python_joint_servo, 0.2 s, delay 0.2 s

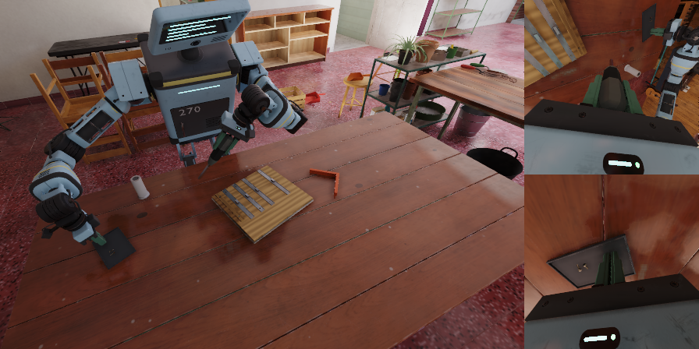R joints 58 62 -30 82 -104 92 81, 473 -492 20, -5 17 -98, -96 -27 0, 2. L joints 91 17 -44 101 89 -97 61, 461 -10 266, -15 -59 -79, -20 -77 61, 34. Torso joints 401. Base. Camera 1179 -157 766, -70 29 -66, 40 91 -3
right.servo_j([1.007, 1.075, -0.529, 1.439, -1.821, 1.600, 1.421])
right.gripper.move(0.002)
left.servo_j([1.589, 0.292, -0.774, 1.764, 1.561, -1.691, 1.057])
left.gripper.move(0.034)
torso.move(0.401)
base.move(0.000, 0.000, 0.000)

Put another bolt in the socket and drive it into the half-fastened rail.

right.servo_j([1.009, 1.100, -0.566, 1.567, -1.951, 1.594, 1.540])
right.gripper.move(0.000)
left.servo_j([1.590, 0.292, -0.772, 1.765, 1.564, -1.690, 1.058])
left.gripper.move(0.000)
